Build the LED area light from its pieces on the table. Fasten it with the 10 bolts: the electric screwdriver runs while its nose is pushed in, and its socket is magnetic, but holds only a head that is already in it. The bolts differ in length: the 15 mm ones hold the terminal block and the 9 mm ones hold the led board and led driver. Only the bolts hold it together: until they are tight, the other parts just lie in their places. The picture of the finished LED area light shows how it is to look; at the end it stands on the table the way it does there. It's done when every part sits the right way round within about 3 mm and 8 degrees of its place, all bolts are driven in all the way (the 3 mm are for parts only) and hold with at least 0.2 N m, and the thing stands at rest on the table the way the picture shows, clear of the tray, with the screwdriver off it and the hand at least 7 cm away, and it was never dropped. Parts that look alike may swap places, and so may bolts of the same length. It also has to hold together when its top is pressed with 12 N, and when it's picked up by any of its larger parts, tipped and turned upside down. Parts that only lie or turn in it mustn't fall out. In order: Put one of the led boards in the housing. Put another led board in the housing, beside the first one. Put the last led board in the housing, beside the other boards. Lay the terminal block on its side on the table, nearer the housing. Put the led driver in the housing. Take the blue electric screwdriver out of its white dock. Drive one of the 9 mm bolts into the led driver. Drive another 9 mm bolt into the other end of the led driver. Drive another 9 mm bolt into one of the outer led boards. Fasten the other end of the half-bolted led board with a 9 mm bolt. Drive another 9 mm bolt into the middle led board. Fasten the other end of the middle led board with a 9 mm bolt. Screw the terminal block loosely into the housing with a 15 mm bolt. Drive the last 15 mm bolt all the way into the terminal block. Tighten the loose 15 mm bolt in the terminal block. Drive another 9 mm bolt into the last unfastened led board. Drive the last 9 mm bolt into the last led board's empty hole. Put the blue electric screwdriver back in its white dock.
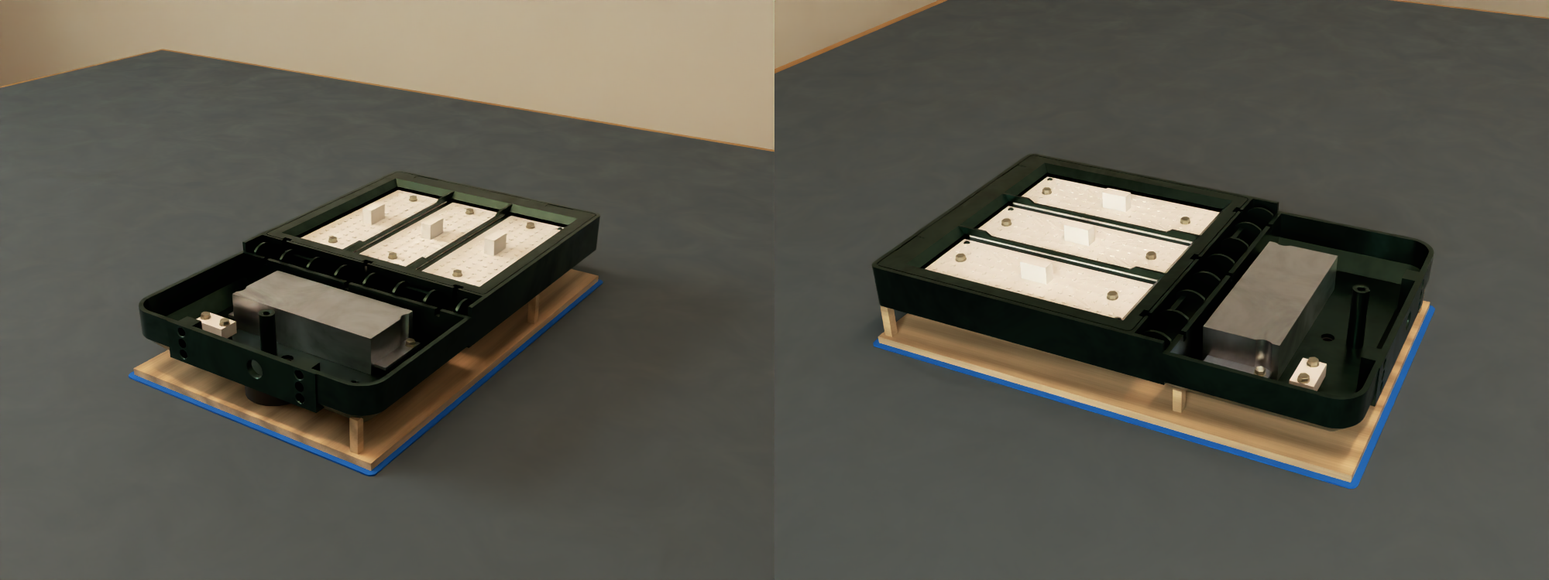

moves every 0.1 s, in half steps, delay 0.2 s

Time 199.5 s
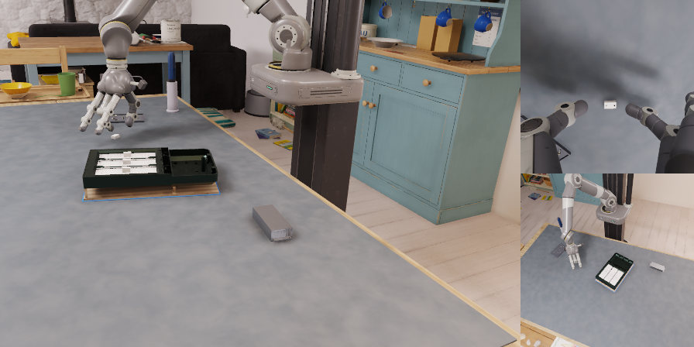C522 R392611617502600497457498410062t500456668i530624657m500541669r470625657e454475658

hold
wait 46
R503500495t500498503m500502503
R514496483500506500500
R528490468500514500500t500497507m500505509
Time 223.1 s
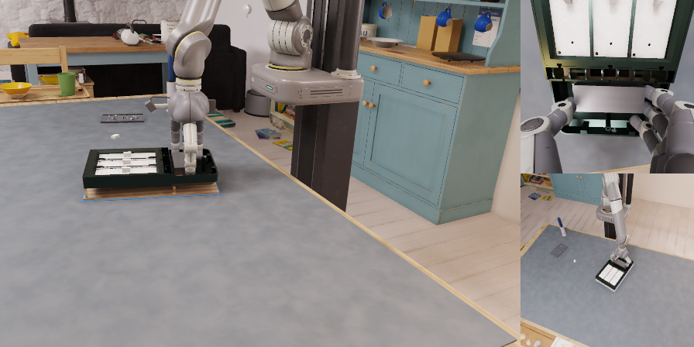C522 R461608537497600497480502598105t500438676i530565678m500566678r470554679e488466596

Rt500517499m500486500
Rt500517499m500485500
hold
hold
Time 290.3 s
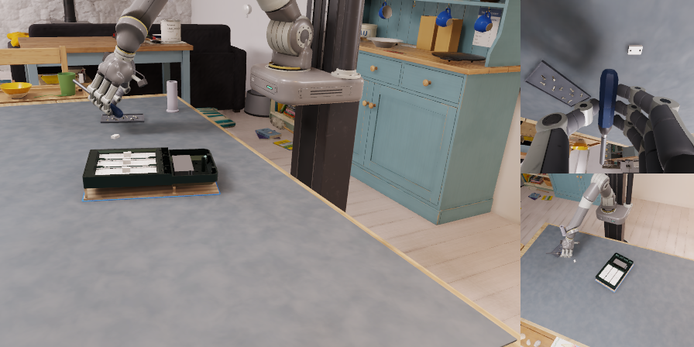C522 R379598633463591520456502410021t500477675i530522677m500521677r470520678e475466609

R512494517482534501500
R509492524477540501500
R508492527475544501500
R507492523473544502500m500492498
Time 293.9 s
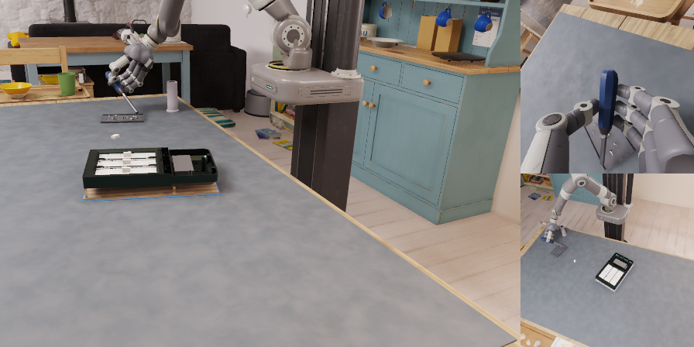C522 R375596692432573494545548575021t500477675i530521677m500521678r470520678e458469647

R503520545481534508500
R502516533487526506500
R503514518493516504500
R502514508494508502500
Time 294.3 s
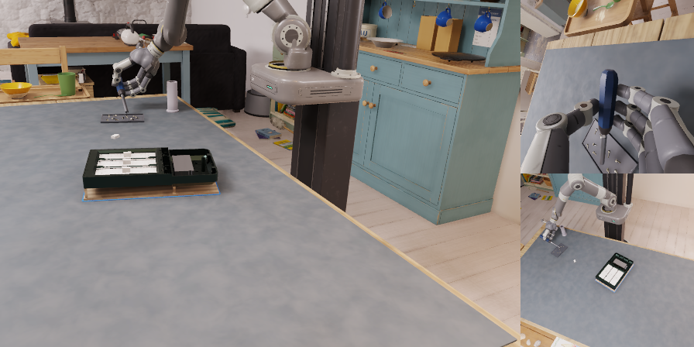C522 R375601703428569503560561552021t500477675i530521677m500521678r470520678e453474651

R501512502498504501500
R502510499500502500500
R503512497
R501512498
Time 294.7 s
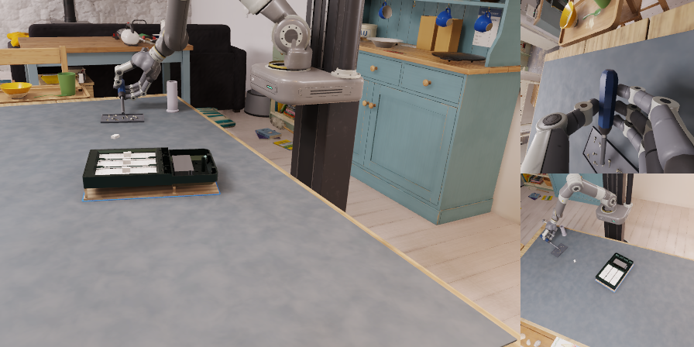C522 R375604705427568505562563546021t500477675i530521677m500521678r470520678e451476651

hold
hold
hold
hold
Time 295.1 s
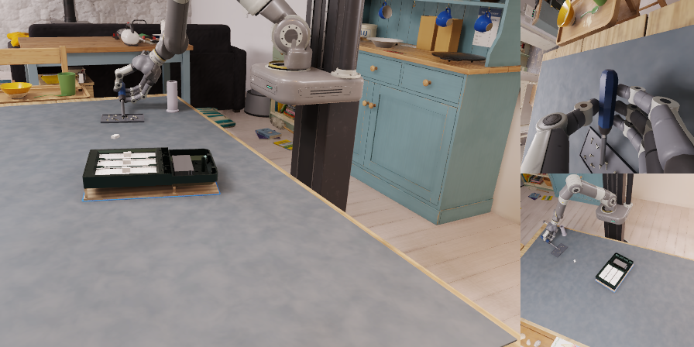C522 R375606704427568505563563546021t500477675i530521677m500521678r470520678e450478651

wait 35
R503500497498502501500
R507502496498506501500
R508504491500506500500
R507504488
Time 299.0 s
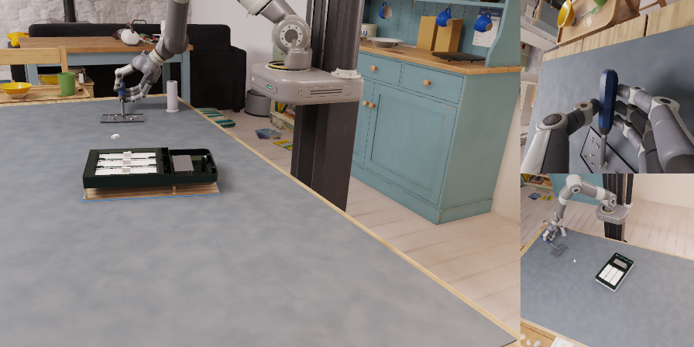C522 R376606704427568506563564544021t500477675i530521677m500521678r470520678e450477650

R506502486
R505498484r500490497
R504498480
R504498480
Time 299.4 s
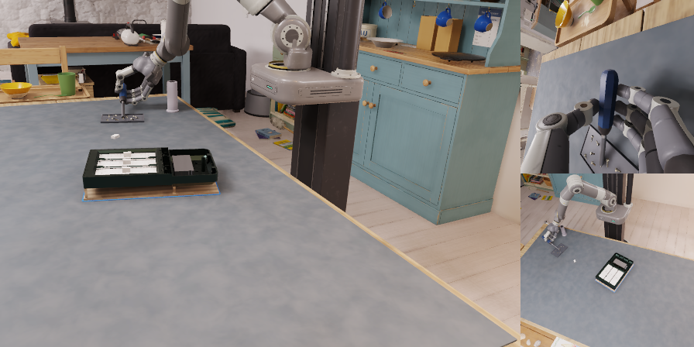C522 R377607701427568507564564543021t500477675i530522678m500521678r470520678e451477648

R505500484
R505500484
R504500484
R505498488
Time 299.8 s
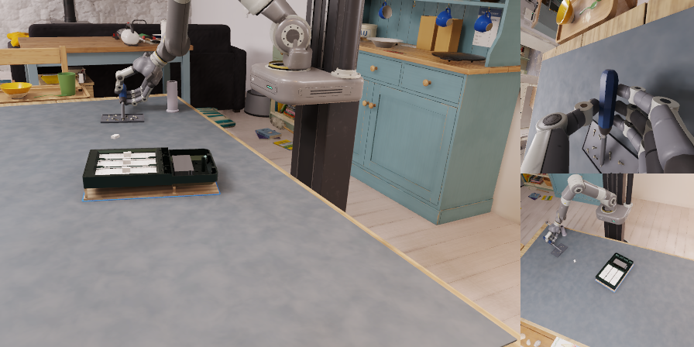C522 R378607697427568507564563543021t500477675i530522678m500521678r470520678e452476645

R503498491
R501498491
R501498491
R501498496
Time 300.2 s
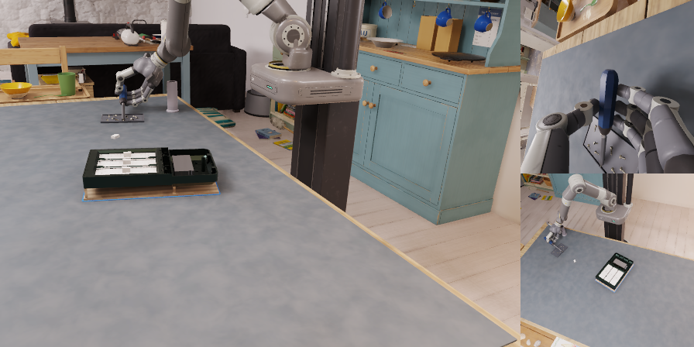C522 R379607695427568507564563543021t500477675i530522678m500521678r470520678e452475644

Rr500489496
hold
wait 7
Ri500490496
hold
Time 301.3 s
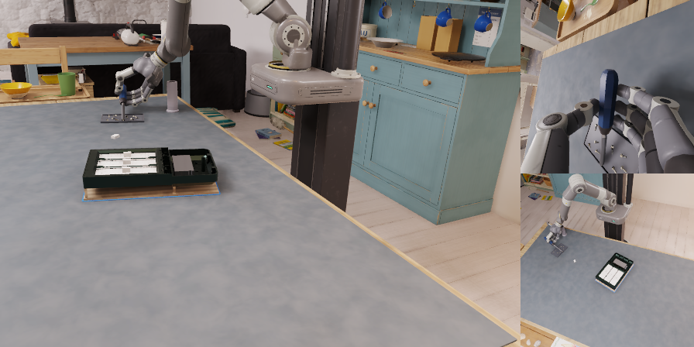C522 R379606694427568507564563543021t500477675i530522677m500521678r470520678e452475643

hold
hold
hold
hold
hold
hold
hold
Rm500490496
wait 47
R501498498
R499486502
R497472505502498499500
R494464481507486502500i500491497
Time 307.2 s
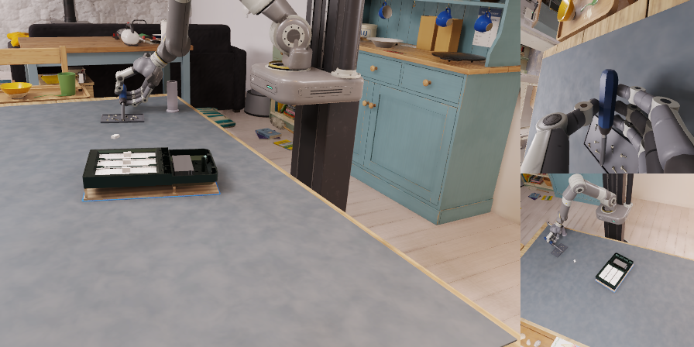C522 R379606694427568507564563543021t500477675i530521677m500521677r470520678e453474644

R492466446512470505500
R491468421516462505500
R492468412517458507500
R497468407516458510500
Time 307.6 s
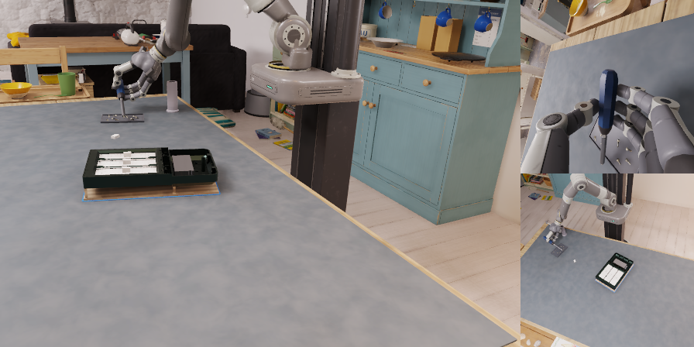C522 R377599687425566501555561557021t500477675i530521677m500521677r470520678e458469640

R503470405514458510500m500491497
R508470403512458513500
R511468405512460513500
R515470405510462514500
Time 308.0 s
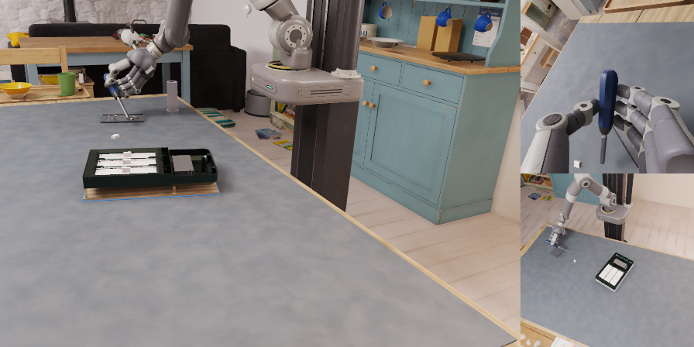C522 R377592666423562484529556578021t500477675i530521677m500521677r470520678e464465636

R519472404508460514500
R521474406508460514500
R522474408507462515500
R521472406505460515500
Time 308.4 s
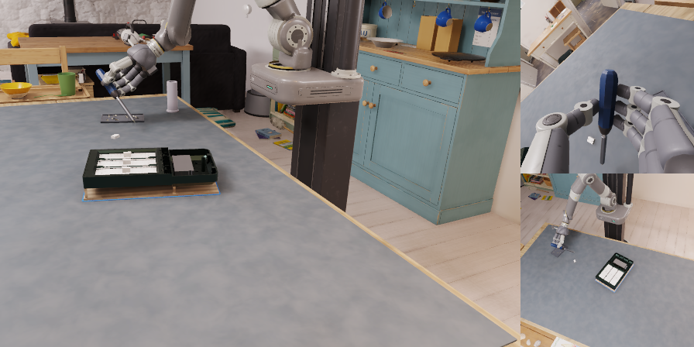C522 R381586645424556466498550587021t500477675i530521677m500521677r470520678e470461633

R521474410505458515500
R521474412503458518500
R525476411501458518500
R531478411501458518500
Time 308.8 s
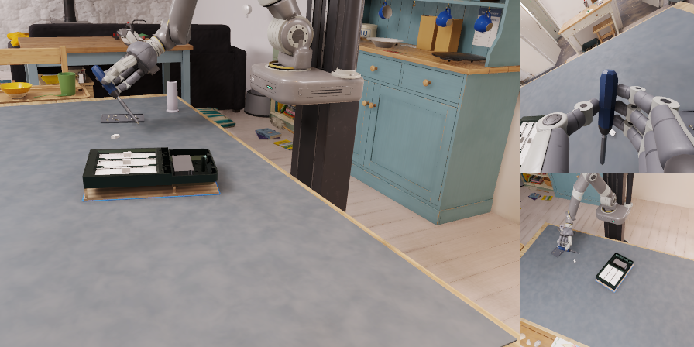C522 R386581625431549447466543584021t500477675i530521677m500521677r470520678e474459633

R534478412499460519500
R543480414497460518500
R550482418496460516500
R556482424495460516500
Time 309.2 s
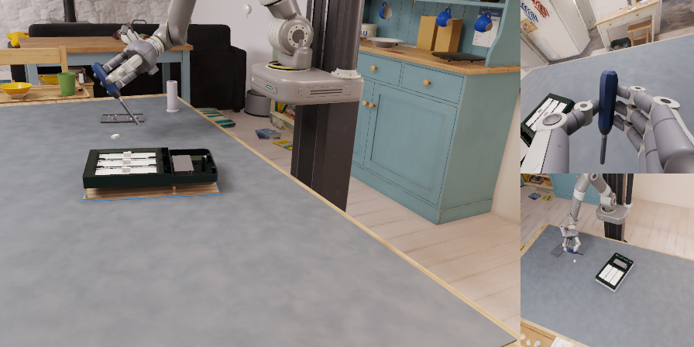C522 R394576605444540428436535569021t500477675i530521677m500521677r470520678e474458632

R564480428495460516500
R568480433494462514500
R571480437492462515500
R571484439490460514500
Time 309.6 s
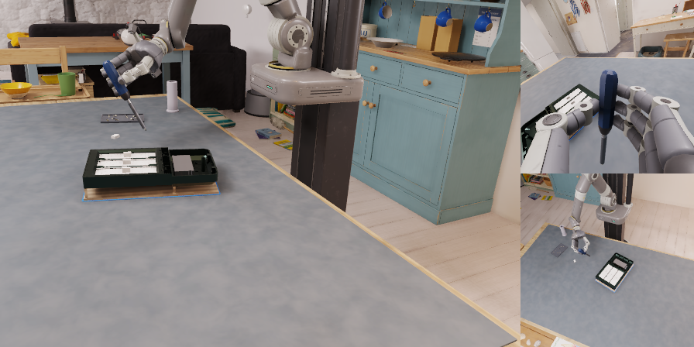C522 R407572588463532413415527546021t500477675i530521677m500521677r470520678e475458632

R571484437490458514500
R567484438488456514500
R567484440484452515500
R562486442481450514500
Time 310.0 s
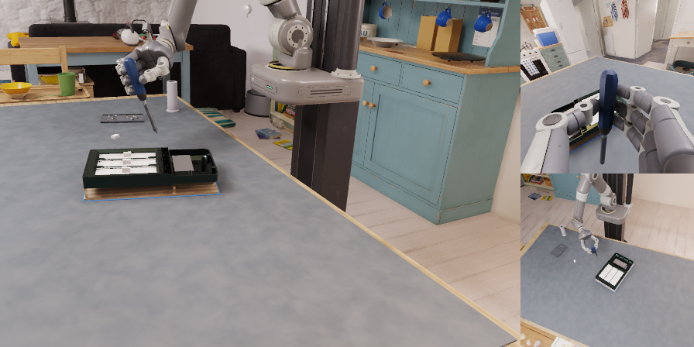C522 R423568574488523403403518516021t500477675i530521677m500521677r470520678e473459631

R558486443483450512500
R555492446482452510500
R550498451480452508500
R536510462483460505500
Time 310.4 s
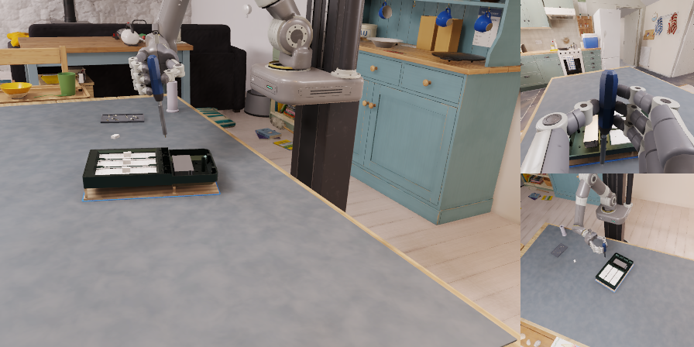C522 R437564560523511403403507478021t500477675i530521677m500521677r470520678e465465629

R527518473487470504500
R516524485490482503500
R505526494496492501500
R500524500
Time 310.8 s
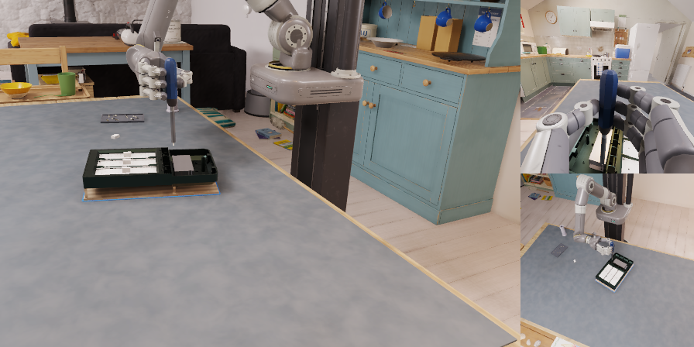C522 R446567552548502412412499452021t500477675i530521677m500521677r470520678e456474627

R502522499
R502512499
R500504500
hold
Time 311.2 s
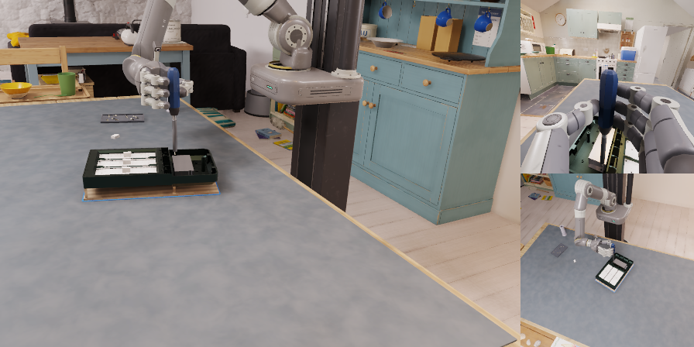C522 R446572552550501413413498450021t500477675i530521677m500521677r470520678e452478627

hold
R500498500
hold
hold
hold
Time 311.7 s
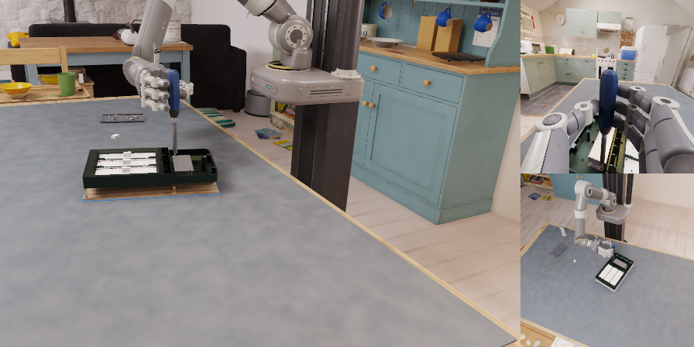C522 R446572552549502413413498451021t500477675i530521677m500521677r470520678e453478627

hold
hold
hold
hold
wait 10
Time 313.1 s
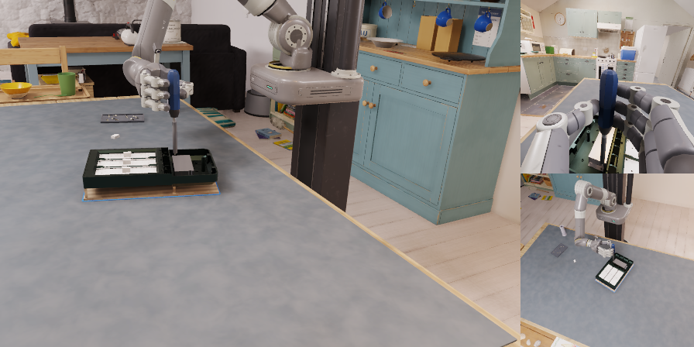C522 R446572552549502413413498451021t500477675i530521677m500521677r470520678e453478627

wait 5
Ri500492498
hold
hold
Ri500491497
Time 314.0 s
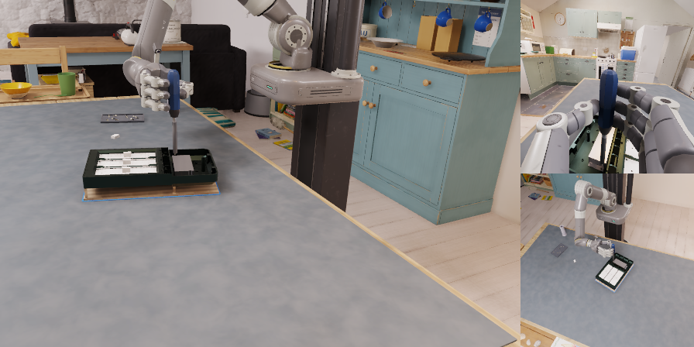C522 R446572552549502413413498451021t500477675i530522677m500521677r470520678e453478627

hold
hold
hold
hold
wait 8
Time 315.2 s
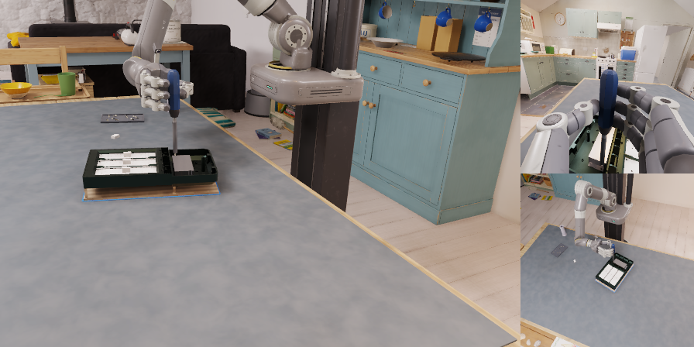C522 R446572552549502413413498451021t500477675i530522677m500521677r470520678e453478627

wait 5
R501500502
R501502504
R501508504
R501512502
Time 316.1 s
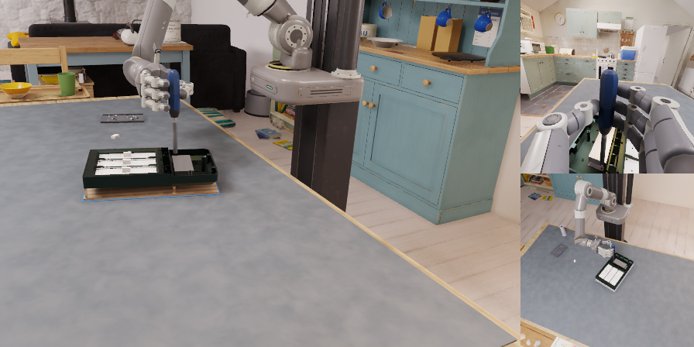C522 R446573552549502413413498451021t500477675i530522677m500521677r470520678e452478627

R500512500
R500510500
R500506500
hold
